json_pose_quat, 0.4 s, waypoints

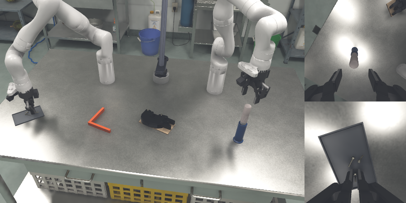R 422 -635 28, 0 -1 -100, -92 -40 0, 9. L 445 432 273, 0 0 -100, -80 -60 0, 62. Camera 1390 157 978, -76 -12 -64, -15 99 0
{"right": {"position": [0.422, -0.635, 0.028], "rotation": [0.002, 0.837, -0.547, 0.002], "gripper": 0.009}, "left": {"position": [0.445, 0.432, 0.273], "rotation": [0.000, 0.896, -0.445, -0.001], "gripper": 0.062}}

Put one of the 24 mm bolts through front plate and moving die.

{"right": {"position": [0.422, -0.631, 0.051], "rotation": [-0.001, 0.844, -0.536, -0.001], "gripper": 0.008}}
